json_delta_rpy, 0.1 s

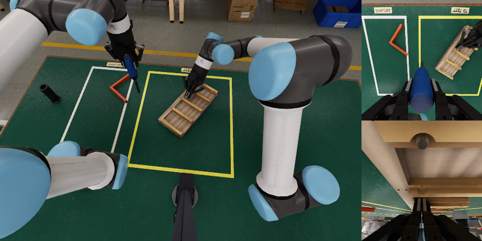R 480 28 46, -57 35 -75, -53 -85 1, 2. L 409 251 311, 1 0 -100, 0 -100 0, 35. Camera -96 7 845, 47 5 -88, 11 -99 0

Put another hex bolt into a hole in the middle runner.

{"right": {"grip": 0.00}, "left": {"grip": 0.23}}
